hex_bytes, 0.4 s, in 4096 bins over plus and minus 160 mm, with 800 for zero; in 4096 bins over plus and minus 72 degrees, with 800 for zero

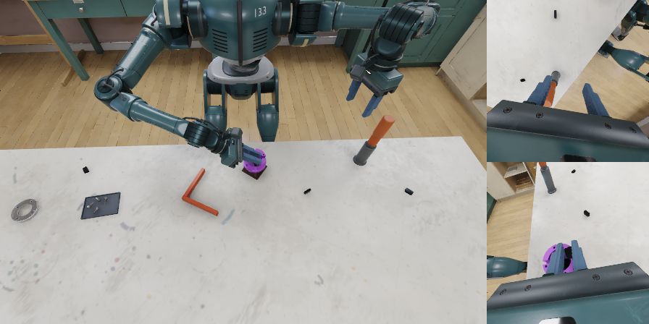R 37 617 432, 81 58 2, 2 0 -100, 15. L 311 446 489, 0 100 0, -37 0 93, 60. Base. Camera 724, -1 83 56, 100 1 0

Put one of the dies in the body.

7E380B81E7F980A7E4FFF800800800800800800752800800800
